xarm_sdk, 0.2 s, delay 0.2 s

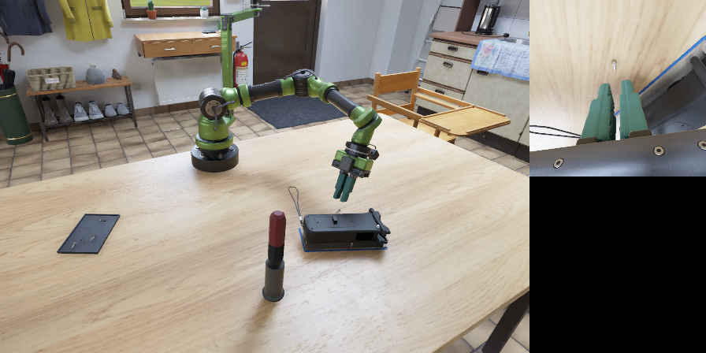R 459 -170 57, -15 -33 -93, 90 -44 1, 12. Camera 453 -982 584, -22 83 -52, 96 28 3
arm.set_servo_cartesian([459.1, -170.4, 57.1, 179.6, 21.2, 63.6])
arm.set_gripper_position(105)

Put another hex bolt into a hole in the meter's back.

arm.set_servo_cartesian([458.3, -170.3, 36.9, 179.8, 21.6, 59.4])
